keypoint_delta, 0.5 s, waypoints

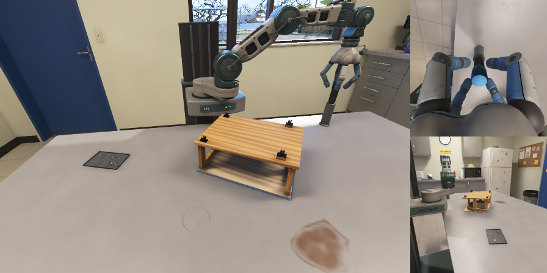R 592 247 849, 0 100 0, -45 0 -89, 51, tips 0 -36 156, 35 0 155, 0 34 155, -34 0 155. Base. Camera 448, -2 51 86, 100 4 0

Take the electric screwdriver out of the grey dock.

R500573499504500508495500490t500496501i506500502m500506502r494500502 B500500500
